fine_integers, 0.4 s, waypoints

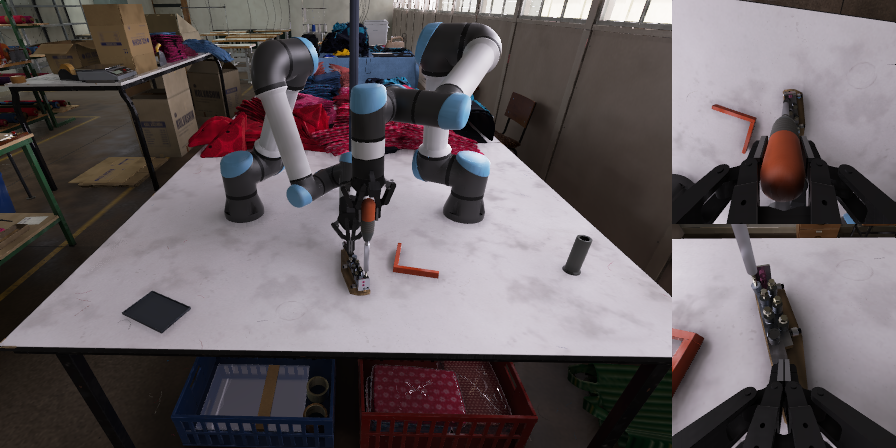R 348 -10 51, 69 0 -73, -1 -100 0, 0. L 482 31 245, 1 3 -100, 13 -99 -3, 36. Camera 1267 -17 686, -85 -3 -52, -3 100 -1
34767,-990,5136,29162,-130,11639,0,48151,3135,24504,-31073,-1959,-210,3552

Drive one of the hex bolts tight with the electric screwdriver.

34782,-995,4495,29208,-80,11490,0,49161,2937,25932,-31073,-1959,-211,2591
